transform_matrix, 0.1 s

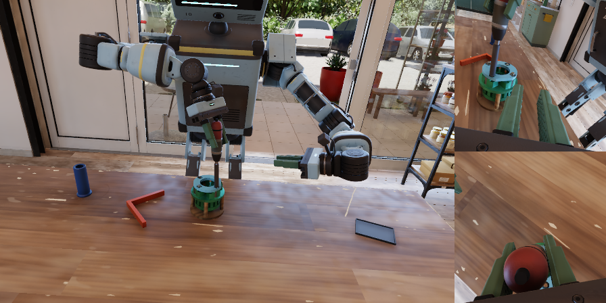R 504 36 260, 33 38 -86, 76 -65 0, 32. L 492 220 204, -38 -90 -20, -93 38 3, 18. Base. Camera 1282 64 609, -90 0 -44, -3 100 5
right matrix: 0.566 0.757 0.326 0.504 0.654 -0.653 0.382 0.036 0.503 -0.003 -0.865 0.260; gripper: 0.032
left matrix: -0.048 -0.926 -0.376 0.492 -0.197 0.377 -0.905 0.220 0.979 0.031 -0.200 0.204; gripper: 0.018
base: 0.000 0.000 0.000

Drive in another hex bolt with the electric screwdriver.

right matrix: 0.568 0.757 0.323 0.504 0.654 -0.653 0.382 0.036 0.500 -0.005 -0.866 0.255; gripper: 0.001
left matrix: -0.047 -0.926 -0.376 0.492 -0.197 0.377 -0.905 0.220 0.979 0.032 -0.200 0.204
